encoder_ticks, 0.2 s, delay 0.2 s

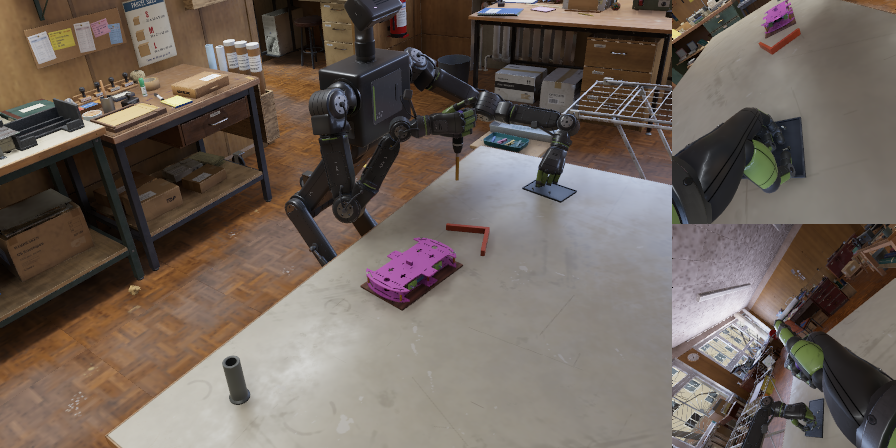R joints 14 11 -26 143 16 -54 96, 403 14 1117, 26 97 4, 96 -26 7, 0, tips 67 95 80, 21 43 75, 5 41 74, -11 39 73, -28 41 73. L joints 48 32 -30 47 81 -93 -79, 512 300 763, -21 -3 -98, -18 98 0, 5, tips 18 -33 106, 18 -61 108, 6 -43 74, -10 -40 66, -21 -39 60. Torso joints 391. Base. Camera 1198 -1470 1759, -59 62 -52, 76 64 -9
2210,2179,1754,3677,2230,1436,3144,0,67,95,80,21,43,75,5,41,74,-11,39,73,-28,41,73,2598,2417,1705,2581,2970,986,1152,5,18,-33,106,18,-61,108,6,-43,74,-10,-40,66,-21,-39,60,391,0,0,2048

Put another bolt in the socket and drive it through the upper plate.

2214,2179,1754,3675,2231,1431,3144,0,65,96,79,22,43,70,6,42,70,-11,40,69,-28,41,71,2544,2432,1735,2630,2970,1053,1229,5,17,-33,106,18,-61,108,6,-43,75,-10,-41,65,-21,-39,60,391,0,0,2048
